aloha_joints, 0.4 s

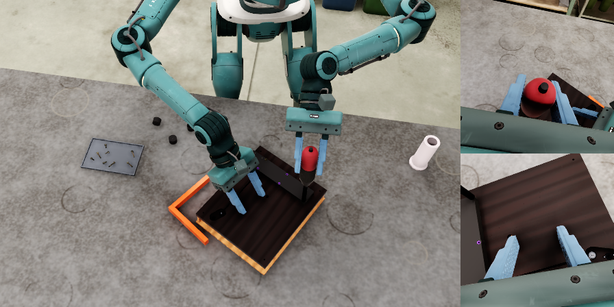R joints 78 36 -85 75 -99 47 0, 650 -137 826, 48 39 -79, 63 -77 0, 56. L joints 93 10 -84 73 -135 63 54, 677 -27 1002, 80 -17 -57, -26 -96 -7, 34. Torso joints 294. Base. Camera 1154 -239 1830, -54 6 -84, 10 100 0
[1.618, 0.172, -1.473, 1.268, -2.355, 1.098, 0.950, 0.31, 1.355, 0.621, -1.478, 1.307, -1.734, 0.827, 0.003, 0.51, 0.294, 0.000, 0.000, 0.000]

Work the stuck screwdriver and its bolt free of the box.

[1.631, 0.113, -1.468, 1.150, -2.281, 1.101, 0.854, 0.09, 1.338, 0.603, -1.489, 1.275, -1.734, 0.824, -0.010, 0.51, 0.293, 0.000, 0.000, 0.000]
